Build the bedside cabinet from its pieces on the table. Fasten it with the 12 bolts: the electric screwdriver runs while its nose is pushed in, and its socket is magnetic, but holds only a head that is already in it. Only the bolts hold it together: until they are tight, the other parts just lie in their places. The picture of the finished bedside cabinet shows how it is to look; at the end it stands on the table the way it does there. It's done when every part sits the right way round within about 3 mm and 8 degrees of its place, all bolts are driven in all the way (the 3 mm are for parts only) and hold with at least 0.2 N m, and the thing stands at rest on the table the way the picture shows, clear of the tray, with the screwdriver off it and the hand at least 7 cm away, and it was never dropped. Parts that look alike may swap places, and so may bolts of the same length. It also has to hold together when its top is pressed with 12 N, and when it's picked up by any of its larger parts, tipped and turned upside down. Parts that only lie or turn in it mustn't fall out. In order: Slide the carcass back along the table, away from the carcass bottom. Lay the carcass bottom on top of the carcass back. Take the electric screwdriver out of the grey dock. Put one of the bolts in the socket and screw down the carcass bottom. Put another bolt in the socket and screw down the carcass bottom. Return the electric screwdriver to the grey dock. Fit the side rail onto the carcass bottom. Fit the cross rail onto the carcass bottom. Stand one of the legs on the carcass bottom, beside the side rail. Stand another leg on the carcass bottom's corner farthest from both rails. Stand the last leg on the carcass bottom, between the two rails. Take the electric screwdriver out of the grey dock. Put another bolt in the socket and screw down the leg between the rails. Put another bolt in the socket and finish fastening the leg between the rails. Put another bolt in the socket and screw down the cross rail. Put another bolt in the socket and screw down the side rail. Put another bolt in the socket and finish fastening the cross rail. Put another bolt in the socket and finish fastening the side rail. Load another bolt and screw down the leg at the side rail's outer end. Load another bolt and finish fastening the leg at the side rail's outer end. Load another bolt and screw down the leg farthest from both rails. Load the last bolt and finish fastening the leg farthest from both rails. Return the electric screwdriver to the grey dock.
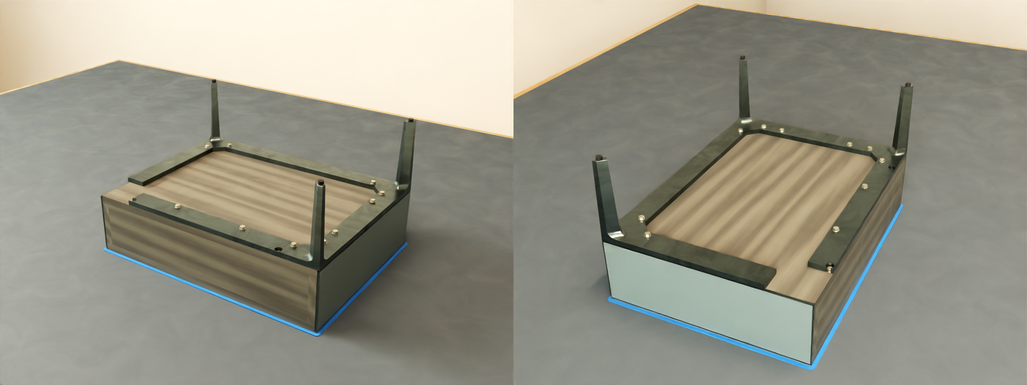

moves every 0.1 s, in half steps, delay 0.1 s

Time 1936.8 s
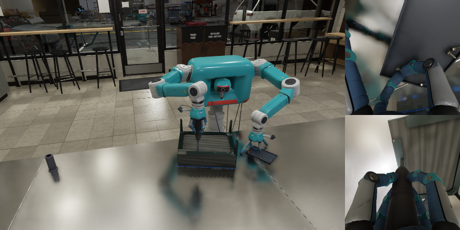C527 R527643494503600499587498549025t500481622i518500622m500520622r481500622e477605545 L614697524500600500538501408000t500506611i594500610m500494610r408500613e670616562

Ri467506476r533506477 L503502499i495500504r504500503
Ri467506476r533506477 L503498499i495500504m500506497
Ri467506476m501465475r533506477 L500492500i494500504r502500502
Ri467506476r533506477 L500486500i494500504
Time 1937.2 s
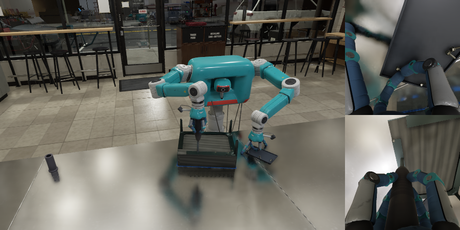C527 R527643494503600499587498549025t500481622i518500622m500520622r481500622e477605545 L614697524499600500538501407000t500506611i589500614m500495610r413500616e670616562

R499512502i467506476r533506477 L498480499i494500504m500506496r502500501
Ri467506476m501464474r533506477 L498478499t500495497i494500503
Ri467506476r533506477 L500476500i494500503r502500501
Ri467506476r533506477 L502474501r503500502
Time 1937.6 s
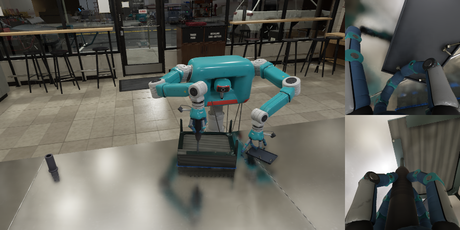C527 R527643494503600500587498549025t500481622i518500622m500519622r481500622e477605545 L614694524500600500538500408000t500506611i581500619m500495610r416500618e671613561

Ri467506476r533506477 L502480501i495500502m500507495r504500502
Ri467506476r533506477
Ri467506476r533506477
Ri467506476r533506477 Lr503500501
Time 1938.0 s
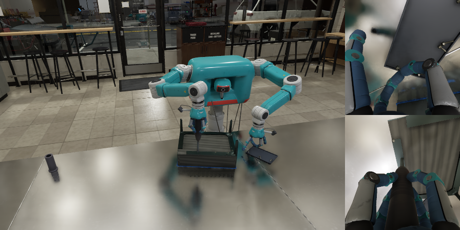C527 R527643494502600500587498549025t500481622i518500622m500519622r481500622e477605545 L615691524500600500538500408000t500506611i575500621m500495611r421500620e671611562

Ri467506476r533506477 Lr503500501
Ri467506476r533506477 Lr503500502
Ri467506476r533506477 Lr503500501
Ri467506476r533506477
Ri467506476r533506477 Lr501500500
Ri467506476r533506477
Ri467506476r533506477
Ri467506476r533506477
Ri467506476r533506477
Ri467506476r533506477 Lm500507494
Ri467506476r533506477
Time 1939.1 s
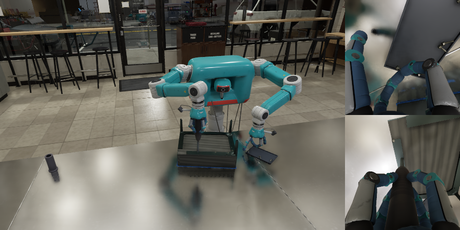C527 R527643494502600500587498549025t500481622i518500622m500519622r481500622e477605545 L615691524500600500538500407000t500506611i575500621m500495611r424500622e671611562

Ri467506476r533506477 Lt500496497
Ri467506476r533506477
Ri467506476r533506477
Ri467506476r533506477
Ri467506476r533506477
Ri467506476r533506477
Ri467506476r533506477
Ri467506476r533506477
Ri467506476r533506477
Ri467506476r533506477
Ri467506476r533506477
Ri467506476r533506477
Ri467506476r533506477 L498492499
Ri467506476r533506477 L497486501499504502500
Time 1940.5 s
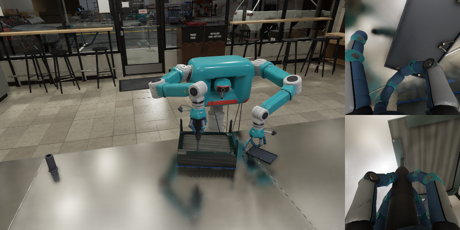C527 R527643494502600500587498549025t500481622i518500622m500519622r481500622e477605545 L615691524500600500538500407000t500506611i575500621m500495610r424500622e671611562

Ri467506476r533506477 L497486501498512504500
Ri467506476r533506477 L500488500495522504500
Ri467506476r533506477 L498490499495528506500
Ri467506476r533506477 L496490500494532508500
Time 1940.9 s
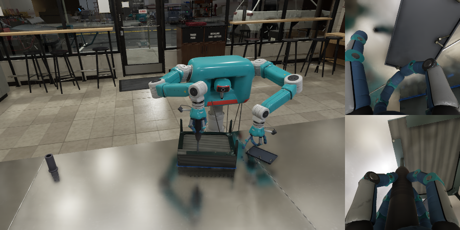C527 R527643494502600500587498549025t500481622i518500622m500519622r481500622e477605545 L614688524497600498527499404000t500506611i575500621m500495610r424500622e674610562

Ri467506476r533506477 L498490499493534510500
Ri467506476r533506477 L498488499491534509500
Ri467506476r533506477 L498488499492532507500
Ri467506476r533506477 L500488500494532508500
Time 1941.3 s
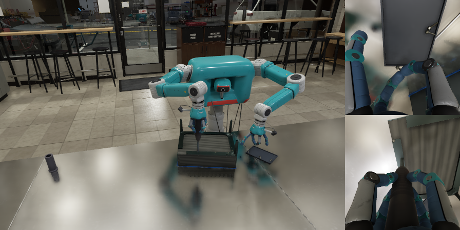C527 R527643494502600500587498549025t500481622i518500622m500519622r481500622e477605545 L614687524490599494505495400000t500506611i575500621m500495610r424500622e677610563

Ri467506476r533506477 L500488500494534508500
Ri467506477m500465475r533506477 L501488498494534508500
Ri467506476m500464474r533506477 L499488497493532510500
Ri467506476r533506477 L501490498493532510500
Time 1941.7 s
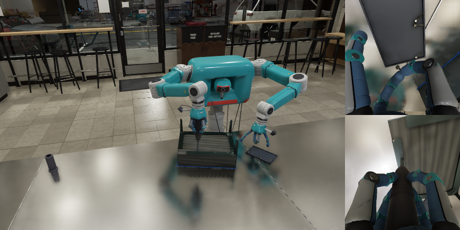C527 R527643494502600500587498549025t500481622i518500622m500520622r481500622e477605545 L614684524482598492477488403000t500506611i575500621m500495610r424500622e682610566

Ri467506476r533506477 L498490499494534508500
Ri467506476r533506477 L496488498494534508500
Ri467506476r533506477 L498488499494532508500
Ri467506477m500465475r533506477 L500490500491532509500
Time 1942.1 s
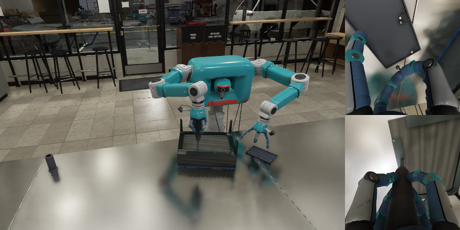C527 R527643494502600500587498549025t500481622i518500622m500520622r481500622e477605545 L613683523474596493457482412000t500506611i575500621m500495610r424500622e684611567

Ri467506476r533506477 L500488500491532509500
Ri467506476m500464474r533506477 L500488500489532508500
Ri467506477r533506477 L500488500487532507500
Ri467506476r533506477 L498488499486530506500
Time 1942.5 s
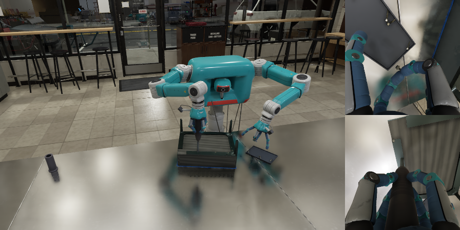C527 R527643494502600500587498549025t500481622i518500622m500519622r481500622e477605545 L613681524466594493436471429000t500506611i575500621m500495610r424500622e688612569

Ri467506476r533506477 L498490499483530507500
Ri467506476r533506477 L498490499483530507500
Ri467506477m500465475r533506477 L498490499483528507500
Ri467506476m500464474r533506477 L498490499483528507500
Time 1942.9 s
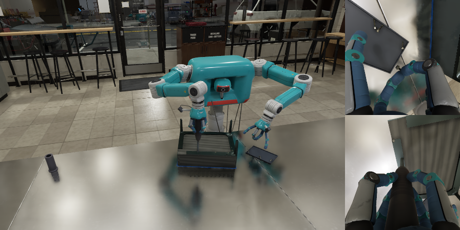C527 R527643494502600500587498549025t500481622i518500622m500519622r481500622e477605545 L613679523460591490425461447000t500506611i575500621m500495610r424500622e690613571

Ri467506476r533506477 L500488500481530506500
Ri467506476r533506477 L500488500481530506500
Ri467506477r533506477 L498490499483528507500e512502506
Ri467506477r533506477e497506501 L499490497483528507500
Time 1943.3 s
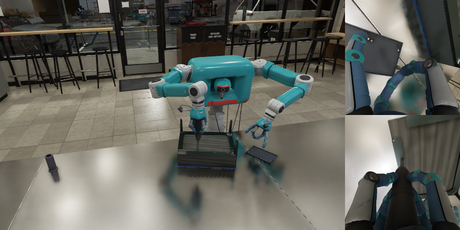C527 R527643494502600499587498549025t500481622i518500622m500519622r481500622e477606545 L613677523452587487417451474000t500506611i575500621m500495610r424500622e694614573

R497512501i467506476r533506477 L499488497483530507500
Rt500526484i466500475m500465475r534500476 L499488497483530507500
L499490497483528507500
L498490499482528509500
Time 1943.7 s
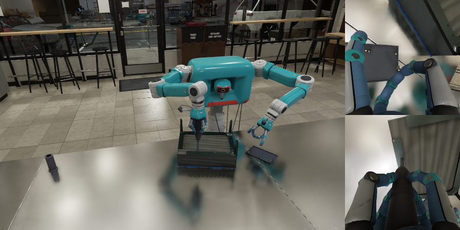C527 R527643494503600500587498549025t500481622i518500622m500520622r481500622e477605545 L613675523446583487416445496000t500506611i575500621m500495610r424500622e696616574

L498490499480528508500
L498490499481528506500
L499488497479528505500
L500490500478526507500
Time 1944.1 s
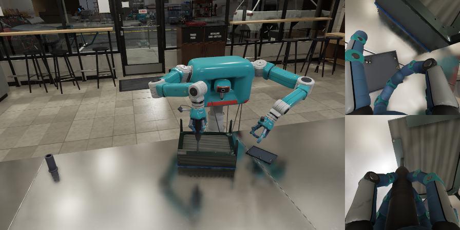C527 R527643494503600499587498549025t500481622i518500622m500520622r481500622e477605545 L612673522438578488422442525000t500506611i575500621m500495610r424500622e698620577

L500490500477524506500
L497490501475524505500
L496490500473524504500
L497492501474522507500
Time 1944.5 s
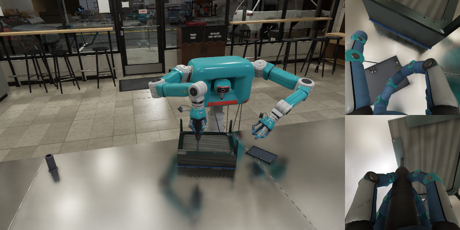C527 R527643494503600499587498549025t500481622i518500622m500520622r481500622e477605545 L612671522433573486432447550000t500506611i575500621m500495610r424500622e699623579

L500490500474522507500
L500488500472522506500
L498488499472520506500
L498490499475520505500
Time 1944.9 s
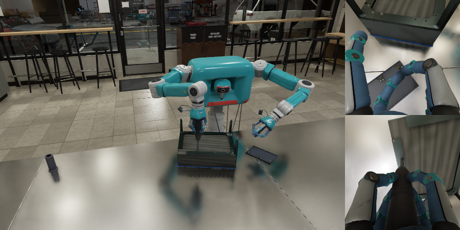C527 R527643494503600500587498549025t500481622i518500622m500520622r481500622e477605545 L612670522428567484442455568000t500506611i575500621m500495610r424500622e701626581

L498490499475522505500
L496488498472522506500
L498488499472522506500
L498490499472522506500
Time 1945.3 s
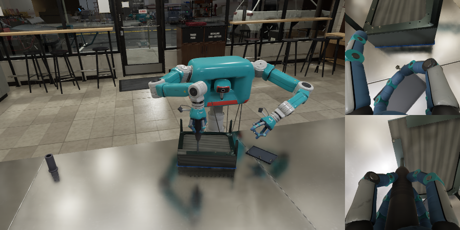C527 R527643494503600500587498549025t500481622i518500622m500520622r481500622e477605545 L611668522423561483456469584000t500506611i575500621m500495610r424500622e702630583

L498490499472522506500
L498490499475522505500
L498490499475520505500
L496488498477518506500
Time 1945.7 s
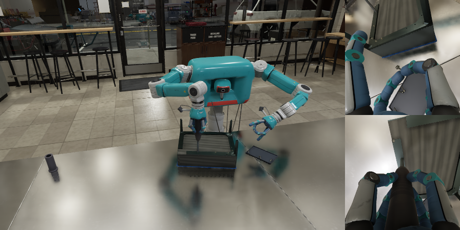C527 R527643494503600499587498549025t500481622i518500622m500520622r481500622e477605545 L611666521418554484473486595000t500506611i575500621m500495610r424500622e701634585

L498492499482514504500
L498494499488510501500
L500494500493506501500
hold
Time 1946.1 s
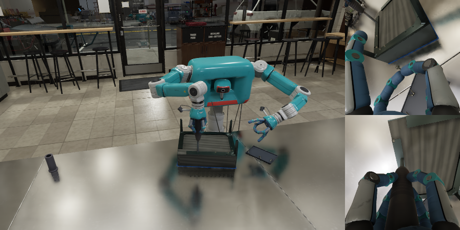C527 R527643494503600499587498549025t500481622i518500622m500520622r481500622e477605545 L611664521414550486484500599000t500506611i575500621m500495610r424500622e700638586

hold
hold
hold
hold
hold
hold
hold
hold
Lm500508494
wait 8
R499502502
R499488502
